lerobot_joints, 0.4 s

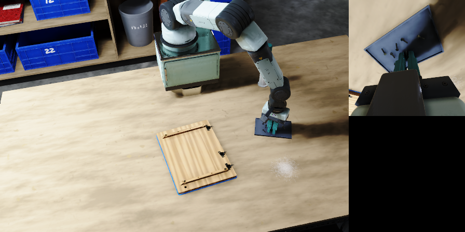R joints -21 64 22 97 -44 28 -66, 393 269 15, 0 0 -100, 67 74 0, 10. Camera 1352 -247 1173, -70 9 -71, 18 98 -6
{"j1.pos": -21.2, "j2.pos": 63.7, "j3.pos": 22.1, "j4.pos": 97.0, "j5.pos": -44.5, "j6.pos": 28.4, "j7.pos": -65.5, "grip.pos": 11}

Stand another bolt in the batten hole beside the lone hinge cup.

{"j1.pos": -19.7, "j2.pos": 63.8, "j3.pos": 23.2, "j4.pos": 97.1, "j5.pos": -44.1, "j6.pos": 28.4, "j7.pos": -66.6, "grip.pos": 11}
